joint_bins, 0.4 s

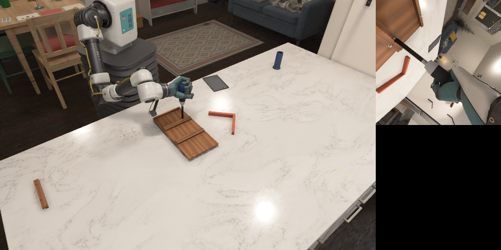R joints 27 22 107 86 -75 -138, 584 -133 180, 86 48 -16, -50 85 -17, 0, tips 36 65 102, 20 36 72, 6 35 71, -9 31 67, -24 37 54. Torso joints 276. Base. Camera 1071 -927 832, -42 62 -67, 83 55 -1

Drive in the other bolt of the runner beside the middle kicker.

128 128 127 128 128 127 0 128 128 128 128 128 128 128 128 128 128 128 128 128 128 128 128 128 128 128
